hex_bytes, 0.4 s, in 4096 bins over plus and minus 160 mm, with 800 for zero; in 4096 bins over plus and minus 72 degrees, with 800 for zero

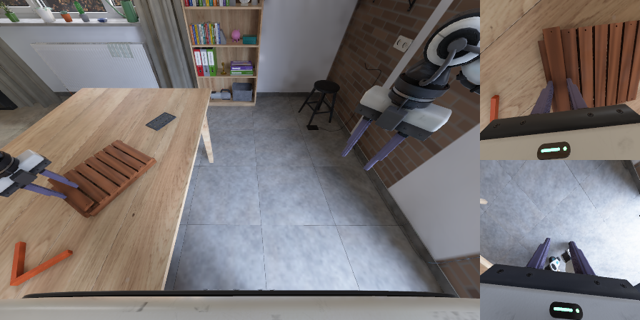R 313 323 279, 0 100 0, 65 0 -76, 50. L -633 519 292, 9 99 15, 48 -17 86, 35. Base. Head 0 50. Camera 580, 0 77 64, 100 0 0

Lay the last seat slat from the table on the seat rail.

8008008008008008009BD7F47DE849800800800CDE800800800800800
